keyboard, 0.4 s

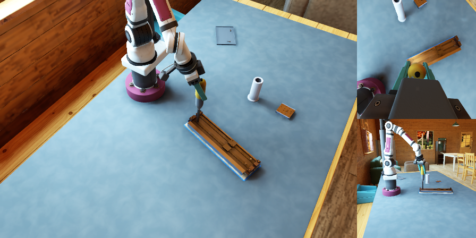R 83 755 690, 37 92 7, 17 0 -98, 34. Camera 946, 0 80 61, 100 0 0

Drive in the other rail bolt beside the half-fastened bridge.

> f1 s1 x9
